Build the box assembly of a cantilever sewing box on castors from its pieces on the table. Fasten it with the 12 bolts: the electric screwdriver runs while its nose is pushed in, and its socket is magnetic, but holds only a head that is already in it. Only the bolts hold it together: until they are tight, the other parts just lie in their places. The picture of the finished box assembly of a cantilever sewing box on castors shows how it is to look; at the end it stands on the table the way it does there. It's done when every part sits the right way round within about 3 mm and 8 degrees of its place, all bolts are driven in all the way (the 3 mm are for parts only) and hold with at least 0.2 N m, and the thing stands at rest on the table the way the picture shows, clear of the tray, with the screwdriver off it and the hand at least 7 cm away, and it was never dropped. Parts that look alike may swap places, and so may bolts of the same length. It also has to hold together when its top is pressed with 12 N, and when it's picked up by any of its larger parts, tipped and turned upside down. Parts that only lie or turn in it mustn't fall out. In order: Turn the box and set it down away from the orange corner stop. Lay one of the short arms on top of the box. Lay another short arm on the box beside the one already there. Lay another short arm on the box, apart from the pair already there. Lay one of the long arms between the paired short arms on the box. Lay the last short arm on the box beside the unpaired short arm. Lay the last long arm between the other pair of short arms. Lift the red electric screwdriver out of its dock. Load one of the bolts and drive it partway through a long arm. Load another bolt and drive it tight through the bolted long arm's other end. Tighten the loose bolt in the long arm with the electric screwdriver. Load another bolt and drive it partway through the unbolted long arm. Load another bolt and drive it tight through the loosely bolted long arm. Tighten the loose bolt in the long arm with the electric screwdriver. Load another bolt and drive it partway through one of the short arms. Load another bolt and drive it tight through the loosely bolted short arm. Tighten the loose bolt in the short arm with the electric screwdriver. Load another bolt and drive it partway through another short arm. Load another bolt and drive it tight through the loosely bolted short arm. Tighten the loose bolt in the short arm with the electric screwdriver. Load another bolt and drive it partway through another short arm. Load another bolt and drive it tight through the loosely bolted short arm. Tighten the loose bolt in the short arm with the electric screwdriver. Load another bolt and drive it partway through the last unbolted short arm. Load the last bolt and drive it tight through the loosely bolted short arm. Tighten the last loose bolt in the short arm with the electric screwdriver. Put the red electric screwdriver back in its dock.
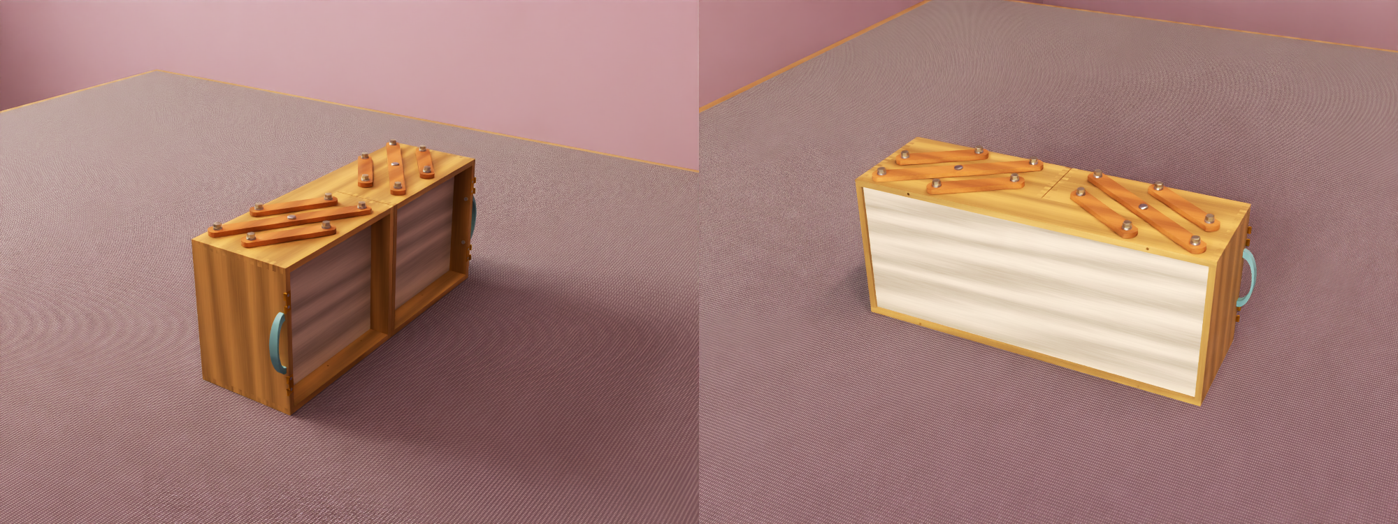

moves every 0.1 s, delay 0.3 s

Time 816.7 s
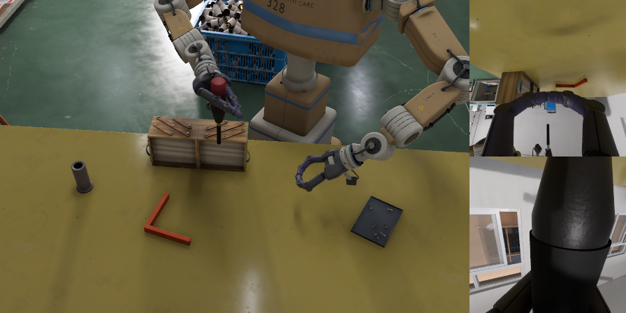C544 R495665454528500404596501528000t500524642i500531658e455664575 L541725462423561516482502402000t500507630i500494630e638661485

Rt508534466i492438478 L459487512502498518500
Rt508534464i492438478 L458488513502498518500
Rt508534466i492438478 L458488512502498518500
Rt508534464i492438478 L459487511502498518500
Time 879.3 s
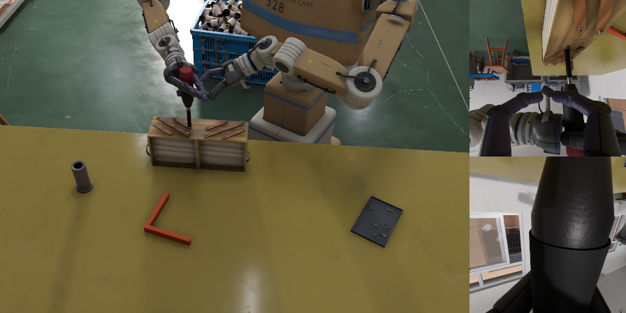C544 R474681489533500405595500533000t500524643i500531658e434672609 L475699519414550491510500401011t500514630i500486631e583676495

Rt509534464i491438478
Rt509534466i491438478
Rt509534464i491438478
Rt509534466i491438478
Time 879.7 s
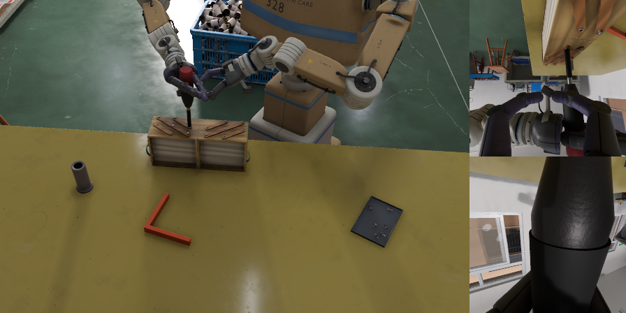C544 R474681489533500405595501533000t500524643i500531658e435672609 L475699519414550491510500401011t500514630i500486631e583676495

Rt509534464i491438478
Rt509534466i491438478
Rt509534464i491438478
Rt509534466i491438478
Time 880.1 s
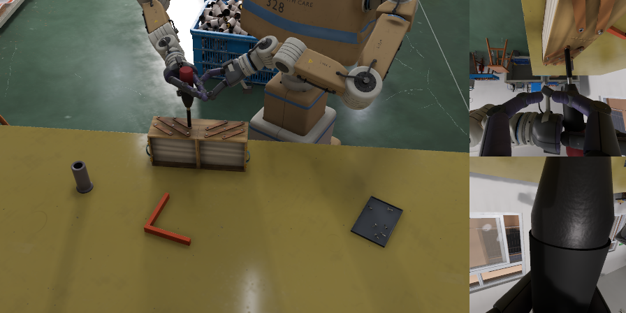C544 R474681489533500405595500533000t500524643i500531658e434672609 L475699519414550491510500401011t500514630i500486631e583676495

Rt509534464i491438478
Rt509534466i491438478
Rt509534464i491438478
Rt509534466i491438478
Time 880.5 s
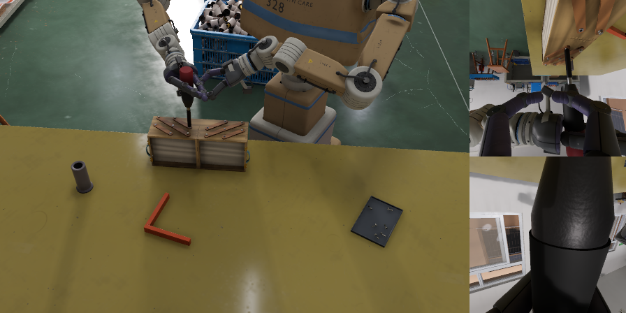C544 R474681489533500405595501533000t500524643i500531658e434672609 L475699519414550491510500401011t500514630i500486631e583676495

Rt509534464i491438478
Rt509534466i491438478
Rt509534464i491438478
Rt509534466i491438478
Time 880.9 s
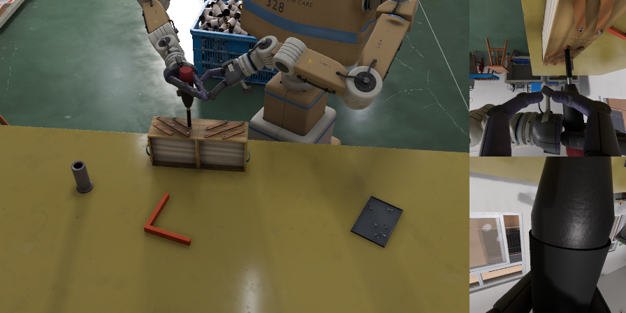C544 R474681489533500405595500533000t500524643i500531658e434672609 L475699519414550491510500401011t500514630i500486631e583676495

Rt509534464i491438478
Rt509534466i491438478
Rt509534464i491438478
Rt509534466i491438478
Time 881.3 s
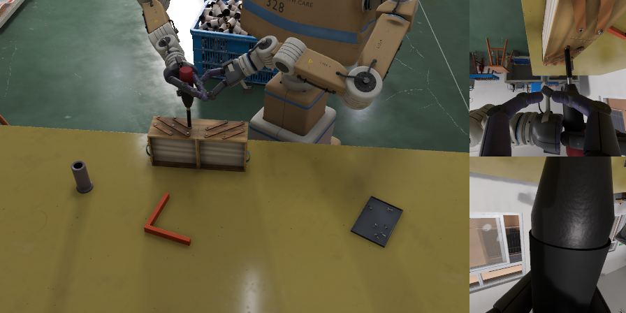C544 R474681489533500405595500533000t500524643i500531658e434672609 L475699519414550491510500401011t500514630i500486631e583676495

Rt509534464i491438478
Rt509534466i491438478
Rt509534464i491438478
Rt509534466i491438478
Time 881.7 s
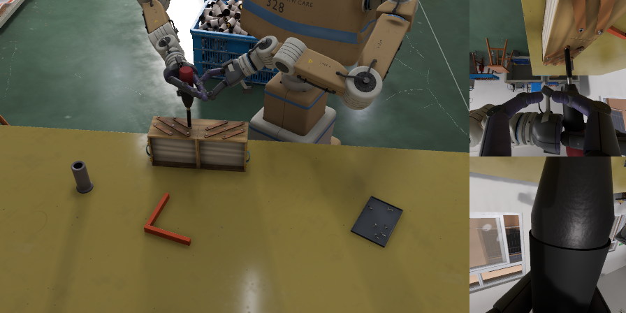C544 R474681489533500405595501533000t500524643i500531658e434672609 L475699519414550491510500401011t500514630i500486631e583676495

Rt509534464i491438478
Rt509534466i491438478
Rt509534464i491438478
Rt509534466i491438478
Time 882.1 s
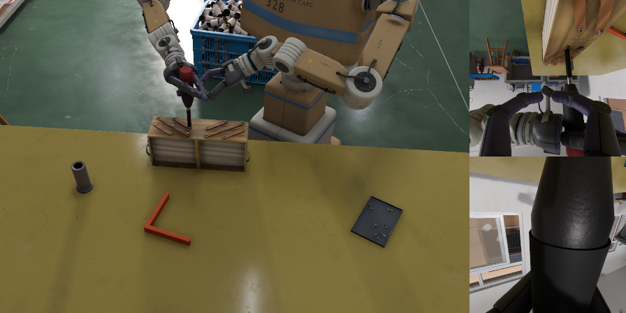C544 R474681489533500405595500533000t500524643i500531658e434672609 L475699519414550491510500401011t500514630i500486631e583676495

Rt509534464i491438478
Rt509534466i491438478
Rt509534464i491438478
Rt509534466i491438478
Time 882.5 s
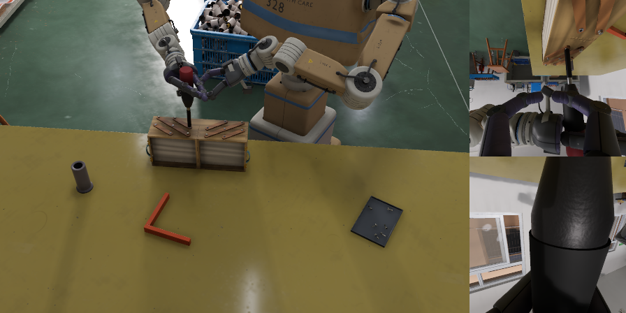C544 R474681489533500405595500533000t500524643i500531658e434672609 L475699519414550491510500401011t500514630i500486631e583676495

Rt509534464i491438478
Rt509534466i491438478
Rt509534464i491438478
Rt509534466i491438478
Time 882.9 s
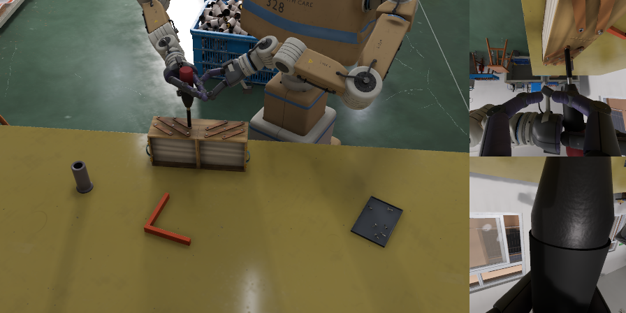C544 R474681489533500405595500533000t500524643i500531658e434672609 L475699519414550491510500401011t500514630i500486631e583676495

Rt509534464i491438478
Rt509534466i491438478
Rt509534464i491438478
Rt509534466i491438478
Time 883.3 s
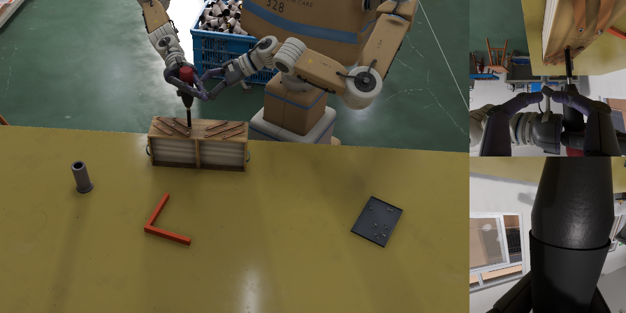C544 R474681489533500405595501533000t500524643i500531658e434672609 L475699519414550491510500401011t500514630i500486631e583676495

Rt509534464i491438478
Rt509534466i491438478
Rt509534464i491438478
Rt509534466i491438478
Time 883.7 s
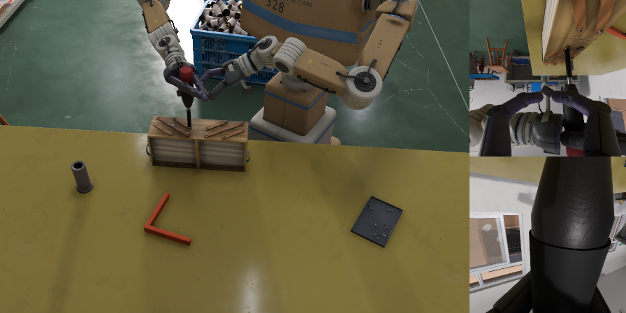C544 R474681489533500405595500533000t500524643i500531658e434672609 L475699519414550491510500401011t500514630i500486631e583676495

Rt509534464i491438478
Rt509534466i491438478
Rt509534464i491438478
Rt509534466i491438478
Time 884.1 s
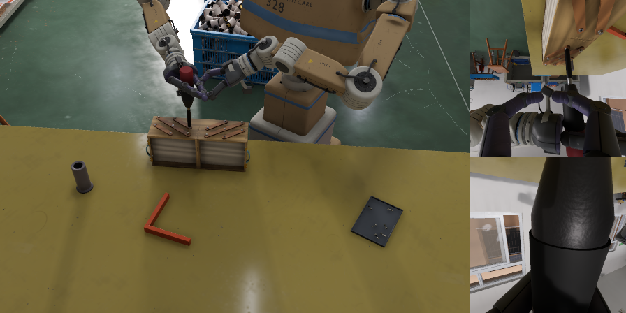C544 R474681489533500405595501533000t500524643i500531658e434672609 L475699519414550491510500401011t500514630i500486631e583676495

Rt509534464i491438478
Rt509534466i491438478
Rt509534464i491438478
Rt509534466i491438478
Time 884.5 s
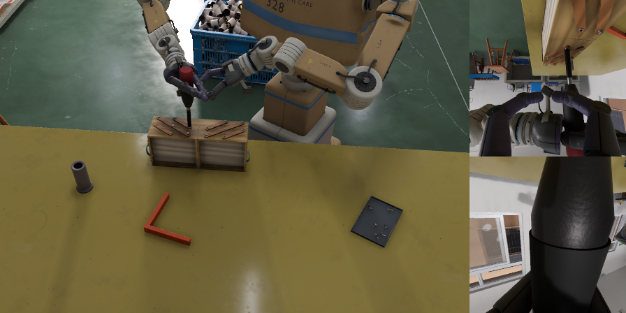C544 R474681489533500405595500533000t500524643i500531658e434672609 L475699519414550491510500401011t500514630i500486631e583676495

Rt509534464i491438478
Rt509534466i491438478
Rt509534464i491438478
Rt509534466i491438478
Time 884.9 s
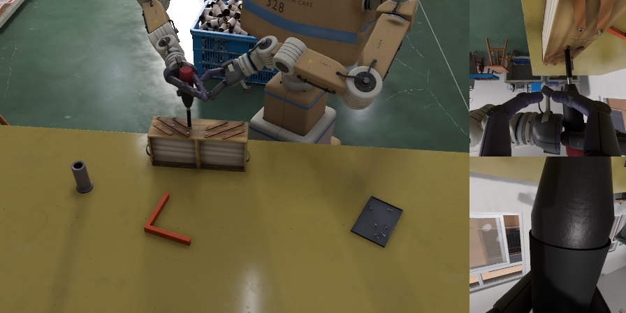C544 R474681489533500405595500533000t500524643i500531658e434672609 L475699519414550491510500401011t500514630i500486631e583676495

Rt509534464i491438478
Rt509534466i491438478
Rt509534464i491438478
Rt509534466i491438478
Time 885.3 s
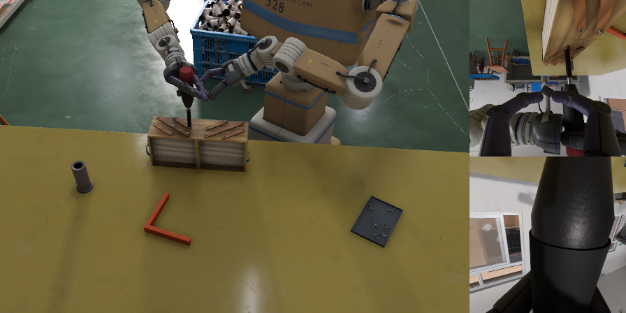C544 R474681489533500405595501533000t500524643i500531658e434672609 L475699519414550491510500401011t500514630i500486631e583676495

Rt509534464i491438478
Rt509534466i491438478
Rt509534464i491438478 L504499499501499499500
Rt509534466i491438478 L510501495503498498500
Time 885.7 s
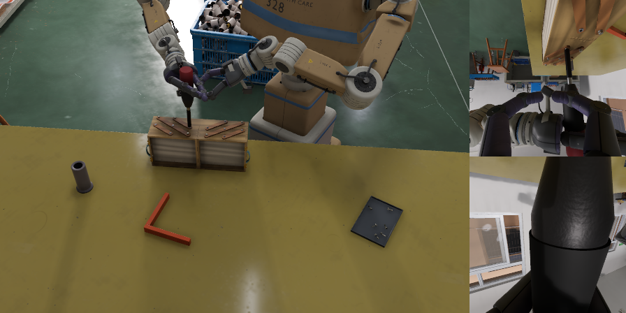C544 R474681489533500405595501533000t500524643i500531658e434672609 L475699519414550491510500401011t500514630i500486631e583676495

R501498500501500500500t509534464i491438478 L518505489506496497500
R501498498502500500500t509534466i491438478 L529508482510493494500
R501500494504500500500t509534464i491438478 L537510477513490492500i500501500
R501503488509500499500t509534466i491438478 L542512474515489491500
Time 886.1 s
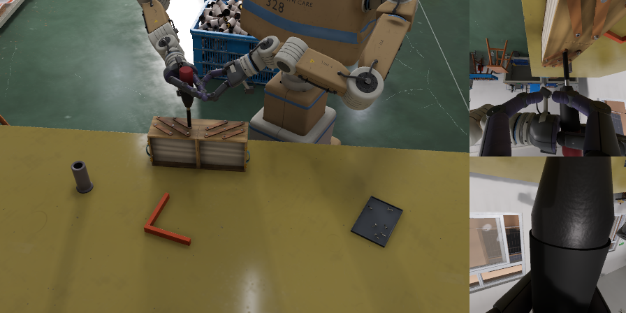C544 R473681489533500405595500533000t500524643i500531658e434672609 L477700518415552491512503401011t500514630i500486631e584676494

R501507483514500499500t509534464i491438478 L543513474515488491500e525493487
R499510480517500499500t509534466i491438478 L544513473515487490500
R499512479519500499500t509534464i491438478 L545513473514486490500t500499500
R499514480519500499500t509534466i491438478 L545513474514486490500e528488488
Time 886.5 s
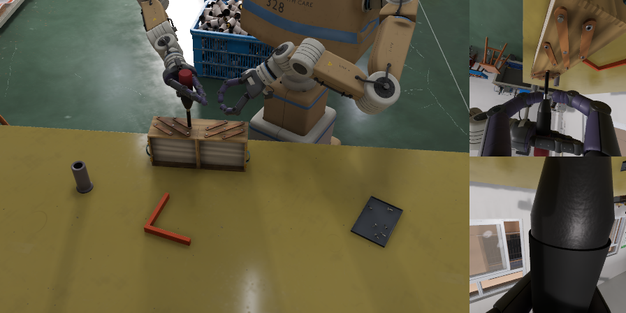C544 R473683486533509406594497533000t500524643i500531658e434670607 L493705509422562490527519406011t500514630i500486630e593677491

R499512482517500499500t509534464i491438478 L545513474513486490500e530482487
R500508488513501499500t509534466i491438478 L544514474513485490500e530480488
R500502493509501500500t509534464i491438478 L544515473513484490500i500501500e531480490
R500494497t509534466i491438478 L542514474512485491500
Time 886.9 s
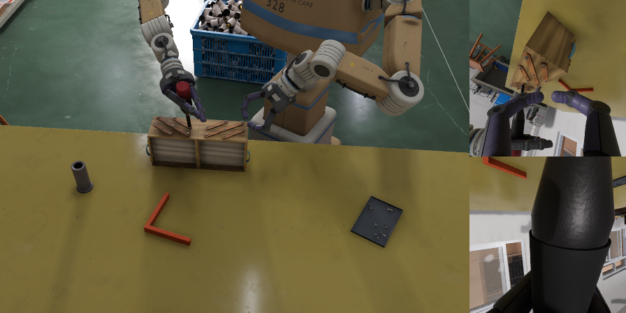C544 R473689477534532411594487531000t500524643i500531658e437662596 L512711498433573490548533418010t500514630i500487630e605673486

R501488499t509534464i491438478 L543513474510485491500e527484496
R504484499498500500500t509534466i491438478 L544514475510484490500
R508481496496500500500t509534464i491438478 L546514473510483490500
R514480490493500501500t509534466i491438478 L544514474509483491500e522489501
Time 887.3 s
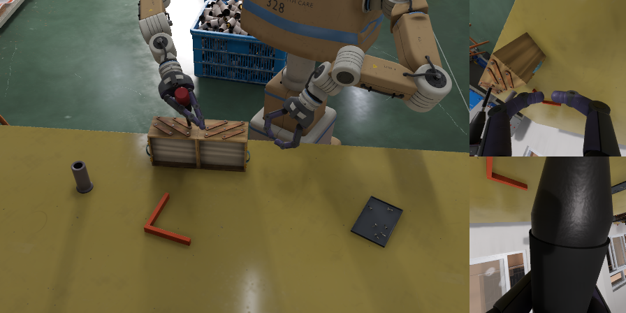C544 R472691474533540415594484529000t500524643i500531658e439658589 L530718487445583490568538438009t500513630i500487630e619666482

R518478485491501501500t509534464i491438478 L542513475508482491500e519485500
R521478483489501501500t509534466i491438478 L542513473507482491500
R522478483488502501500t509534464i491438478 L542513473507482491500e512491501
R521479484488502501500t509534466i491438478 L542514475506482491500e509491500
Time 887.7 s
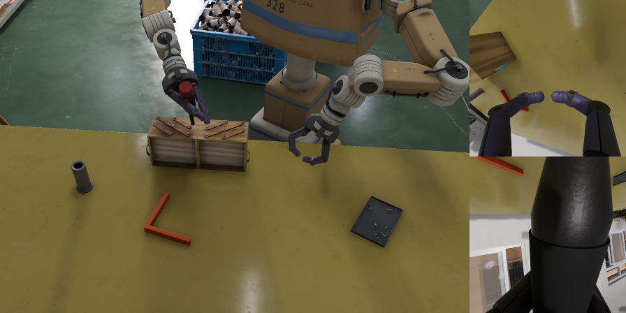C544 R477684470533534412594486530000t500524643i500531658e440657588 L549724476458590490586535462009t500513630i500487630e630661482

R521479485488502501500t509534464i491438478e515504484 L542514475505481490500
R521478484488502502500t509534466i491438478 L544514475505481490500
R520477485488502502500t509534464i491438478 L544513475504481491500e503495500
R519482487490502501500t509534466i491438478 L543514475503481491500
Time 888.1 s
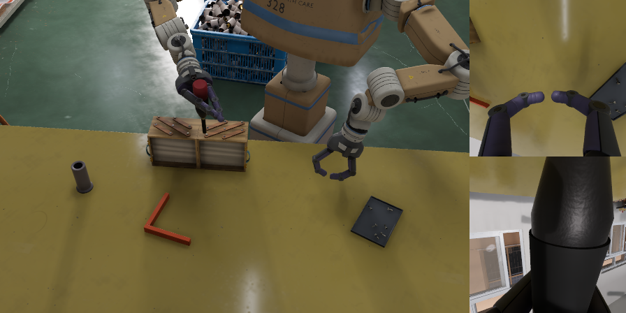C544 R486675462531518407595492530000t500524643i500531658e445660583 L568731465473596491596526490009t500513630i500487630e637656483

R514484489492502501500t509534464i491438478 L543512474502481490500
R508489493495501501500t509534466i491438478 L543513475502481490500
R504494498t510534464i491438478 L541514477501482491500
R501497501t509534466i491438478 L535515480500484492500
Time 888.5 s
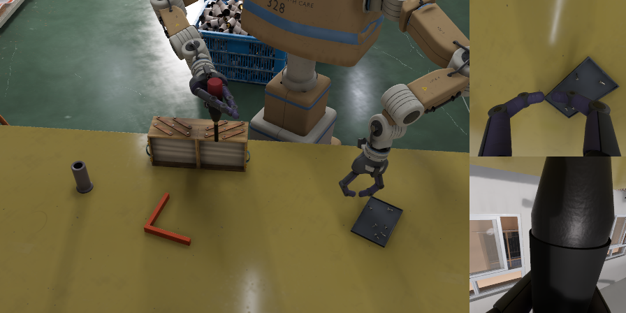C544 R494667455528503404596499528000t500524643i500531658e452662576 L586737454488599492597514519009t500513630i500487630e640654484

Rt510534464i491438478 L525514486499489494500
Rt509534466i491438478 L514512492499494496500
R500498502500500500500t510534464i491438478 L506507497
Rt509534466i491438478 L502502500499499499500
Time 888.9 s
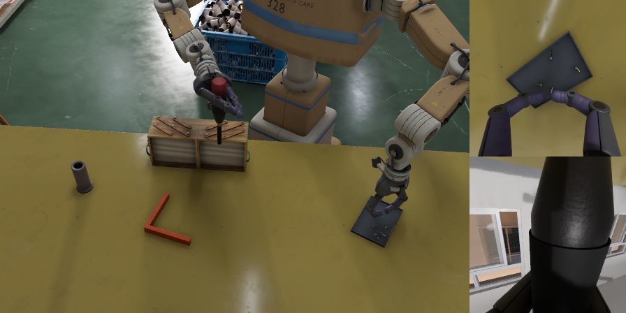C544 R496665453528500404596500528000t500524643i500531658e455663574 L603744444501600493591502542009t500513630i500487630e638655484

Rt510534464i491438478 L500499502
Rt509534466i491438478
Rt510534464i491438478
Rt509534466i491438478
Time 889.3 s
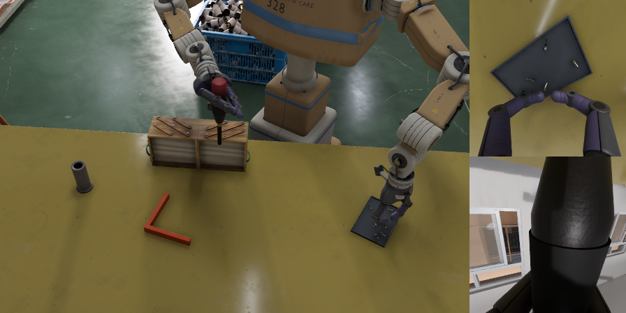C544 R496665453528500404596500528000t500524643i500531658e455663574 L606747442504600493589500546009t500513630i500487630e637657483

Rt510534464i491438478
Rt509534466i491438478
Rt510534464i491438478
Rt509534466i491438478
Rt510534464i491438478
Rt509534466i491438478
Rt510534464i491438478
Rt509534466i491438478
Rt510534464i491438478
Rt509534466i491438478
Rt510534464i491438478
Rt509534466i491438478
Rt510534464i491438478
Rt509534466i491438478
Rt510534464i491438478
Rt509534466i491438478
Rt510534464i491438478
Rt509534466i491438478
Rt510534464i491438478
Rt509534466i491438478
Rt510534464i491438478
Rt509534466i491438478
Rt510534464i491438478
Rt509534466i491438478
Rt510534464i491438478
Rt509534466i491438478
Rt510534464i491438478
Rt509534466i491438478
Rt510534464i491438478
Rt509534466i491438478
Rt510534464i491438478
Rt509534466i491438478
Rt510534464i491438478
Rt509534466i491438478
Rt510534464i491438478
Rt509534466i491438478
Rt510534464i491438478
Rt509534466i491438478
Rt510534464i491438478
Rt510534466i491438478
Rt510534464i491438478
Rt510534466i491438478
Rt510534464i491438478
Rt510534466i491438478
Rt510534464i491438478
Rt510534466i491438478
Rt510534464i491438478
Rt510534466i491438478
Rt510534464i491438478
Rt510534466i491438478
Rt510534464i491438478
Rt510534466i491438478
Rt510534464i491438478
Rt510534466i491438478
Rt510534464i491438478
Rt510534466i491438478
Rt510534464i491438478
Rt510534466i491438478
Rt510534464i491438478
Rt510534466i491438478
Rt510534464i491438478
Rt510534466i491438478
Rt510534464i491438478
Rt510534466i491438478
Rt510534464i491438478
Rt510534466i491438478
Rt510534464i491438478
Rt510534466i491438478
Rt510534464i491438478
Rt510534466i491438478
Rt510534464i491438478
Rt510534466i491438478
Rt510534464i491438478
Rt510534466i491438478
Rt510534464i491438478
Rt510534466i491438478
Rt510534464i491438478
Rt510534466i491438478
Rt510534464i491438478 L499501502
Rt510534466i491438478 L499504502
Rt510534464i491438478 L499506502
Rt510534466i491438478 L499507501
Rt510534464i491438478 L499507501
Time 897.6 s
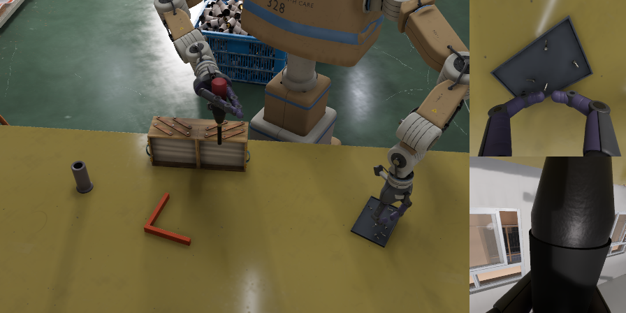C544 R496665453528500404596500528000t500524643i500531658e455663574 L606748442504600492589500546009t500513630i500487630e637657483

Rt510534466i491438478 L499506501
Rt510534464i491438478 L499505502
Rt510534466i491438478 L500504502
Rt510534464i491438478 L500502502
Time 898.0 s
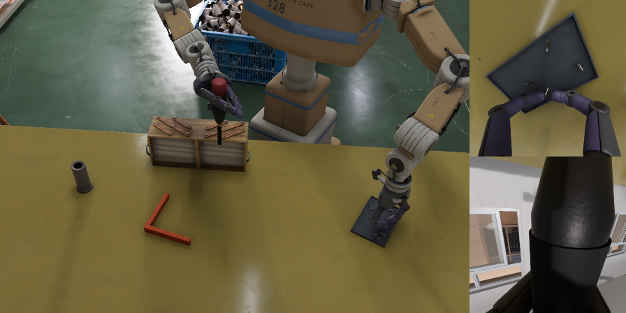C544 R496665453528500404596500528000t500524643i500531658e455663574 L605751442504600493589500546009t500513630i500487630e635659483

Rt510534466i491438478 L500500502t500498500i500502500
Rt510534464i491438478 Lt500495500i500505500
Rt510534466i491438478
Rt510534464i491438478 Lt500496500i500505500
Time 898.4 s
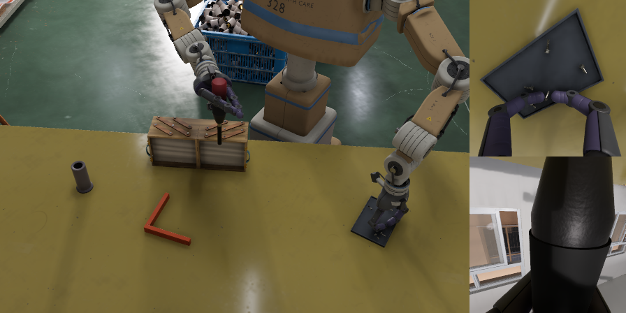C544 R496665453528500404596500528000t500524643i500531658e455663574 L605754442504600493589499545009t500513630i500488630e634660483

Rt510534466i491438478 Lt500497500i500505500
Rt510534464i491438478 Lt500497500
Rt510534466i491438478 Lt500501500i500501500
Rt510534464i491438478 Lt500500499i500502498
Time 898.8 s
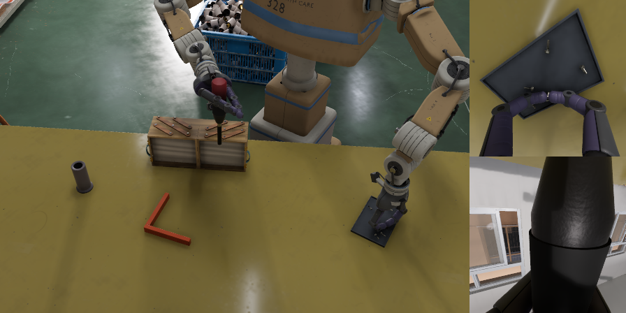C544 R496665453528500404596500528000t500524643i500531658e455663574 L605754442504600492589500545000t500508630i500492630e634660483

Rt510534466i491438478
Rt510534464i491438478 L500498502t500498499i500503499
Rt510534466i491438478
Rt510534464i491438478
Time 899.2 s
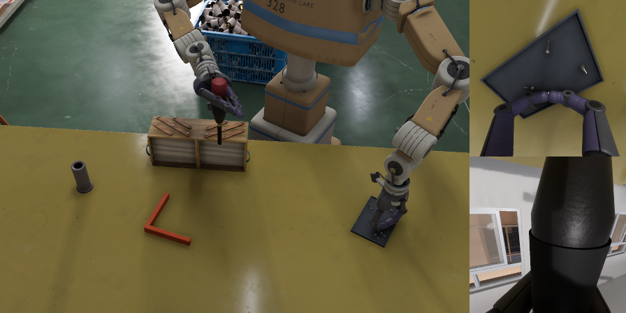C544 R496665454528500404596500528000t500524643i500531658e455663574 L605754442504600492589500545000t500508630i500494630e634660483

Rt510534466i491438478
Rt510534464i491438478
Rt510534466i491438478
Rt510534464i491438478
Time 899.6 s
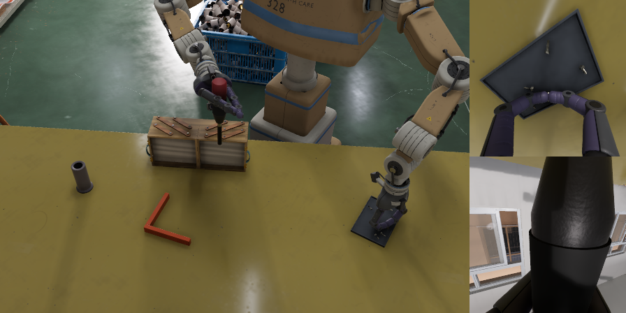C544 R496665453528500404596500528000t500524643i500531658e455663574 L605754442504600492589500546000t500508630i500494630e634660483

Rt510534466i491438478 Le497516504
Rt510534464i491438478
Rt510534466i491438478
Rt510534464i491438478
Rt510534466i491438478 L500497502
Rt510534464i491438478 L501494502
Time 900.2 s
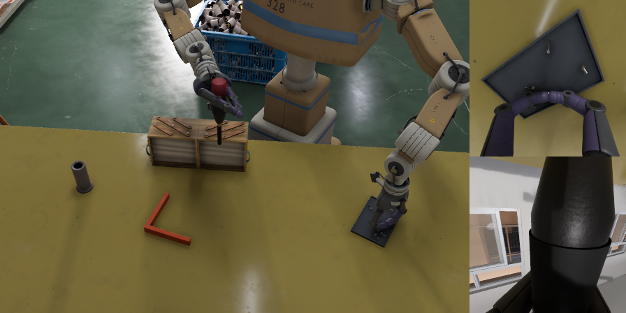C544 R496665453528500404596500528000t500524643i500531658e455663574 L605754442504600492589500545000t500508630i500494630e635664485

Rt510534466i491438478 L500488501
Rt510534464i491438477 L499483501
Rt510534466i491438478 L499483501e499490496
Rt510534464i491438477 L500486501
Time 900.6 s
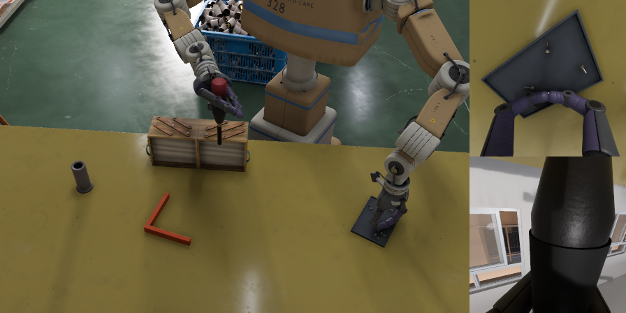C544 R496665453528500404596500528000t500524643i500531658e455663574 L605753442504600492589500545000t500508630i500494630e635664485

Rt510534466i491438477 L500491501
Rt510534464i491438477 L500495502
Rt510533466i491438477
Rt510534464i491438477
